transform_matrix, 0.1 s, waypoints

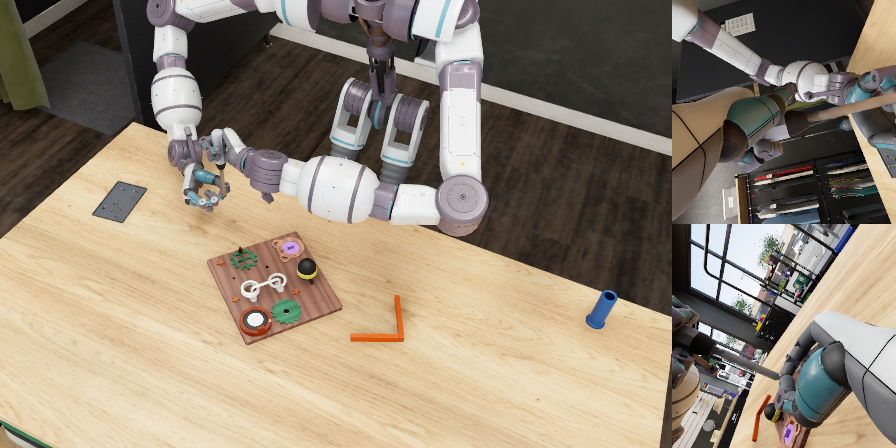R 484 -213 885, 4 100 7, 100 -3 -9, 0, tips 24 50 133, 28 66 136, 9 55 84. L 514 -277 1036, 34 -89 -30, 90 40 -15, 0, tips 82 -119 97, 31 -41 81, 7 -45 73. Base. Camera 1550 543 2149, -64 -26 -72, -43 90 5
right matrix: 0.084 0.996 0.038 0.484 -0.074 -0.032 0.997 -0.213 0.994 -0.087 0.071 0.885; gripper: 0.000; thumb: 0.024 0.050 0.133; index: 0.028 0.066 0.136; middle: 0.009 0.055 0.084
left matrix: -0.251 0.905 0.345 0.514 0.221 0.400 -0.889 -0.277 -0.942 -0.146 -0.301 1.036; gripper: 0.000; thumb: 0.082 -0.119 0.097; index: 0.031 -0.041 0.081; middle: 0.007 -0.045 0.073
base: 0.000 0.000 0.000

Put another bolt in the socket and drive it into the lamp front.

right matrix: 0.084 0.996 0.038 0.484 -0.073 -0.032 0.997 -0.212 0.994 -0.086 0.070 0.885; thumb: 0.025 0.051 0.132; index: 0.028 0.065 0.135; middle: 0.009 0.055 0.085
left matrix: -0.248 0.907 0.341 0.514 0.220 0.396 -0.892 -0.277 -0.943 -0.146 -0.298 1.035; thumb: 0.084 -0.118 0.098; index: 0.031 -0.044 0.078; middle: 0.008 -0.049 0.069
base: 0.000 0.000 -0.001
